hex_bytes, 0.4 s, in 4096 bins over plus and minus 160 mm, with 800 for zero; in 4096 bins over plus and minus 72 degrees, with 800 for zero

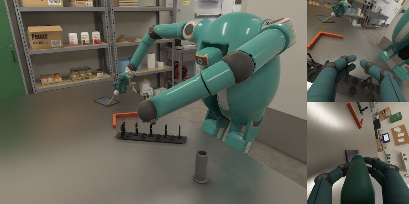R -232 435 1359, -32 41 -85, -40 -88 -27, 26, tips 0 -23 145, 12 21 146, -12 19 146. L -4 396 867, 8 47 88, 97 -23 4, 8, tips 0 13 146, 12 -11 147, -12 -12 146. Base. Camera 1259, -1 36 93, 100 2 0

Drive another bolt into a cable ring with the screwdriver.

7D07F58028007F7891E94800800800800800800800800800800800800800800800EFF800800800800800800800800800800800800
